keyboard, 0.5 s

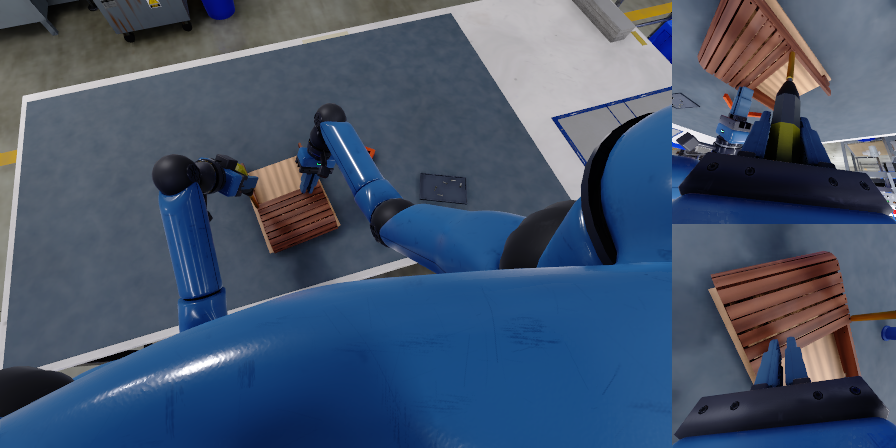R -85 795 430, -32 88 -35, -89 -41 -21, 11. L -223 661 384, 25 84 48, -88 -1 48, 38. Base. Camera 880, 0 93 37, 100 0 0

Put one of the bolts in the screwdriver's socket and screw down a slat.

L> r1 w2 x10
